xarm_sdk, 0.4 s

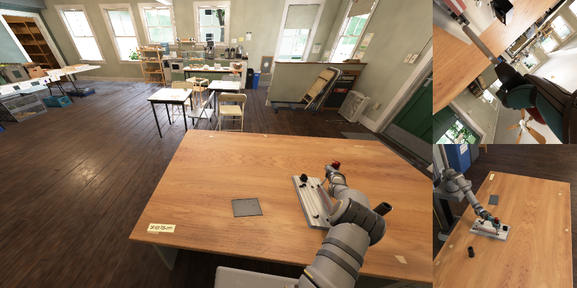R 660 -415 166, 50 -86 -5, 86 51 -7, 0, tips 30 55 86, 17 30 60, 5 29 59. Base. Camera 27 169 732, 80 11 -59, 13 -99 0
arm.set_servo_cartesian([659.7, -414.8, 166.2, -127.9, 85.1, 172.6])
arm.set_gripper_position(0)
arm.move_thumb(30.4, 54.9, 85.6)
arm.move_index(16.8, 29.7, 59.8)
arm.move_middle(4.6, 28.7, 59.5)
base.move(0.0, 0.0, 0.0)

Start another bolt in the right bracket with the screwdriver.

arm.set_servo_cartesian([658.0, -382.0, 187.4, -133.0, 79.7, 170.8])
arm.move_thumb(27.6, 63.0, 80.4)
arm.move_index(17.8, 36.7, 43.8)
arm.move_middle(4.1, 38.7, 46.5)
base.move(0.0, 0.2, 0.0)
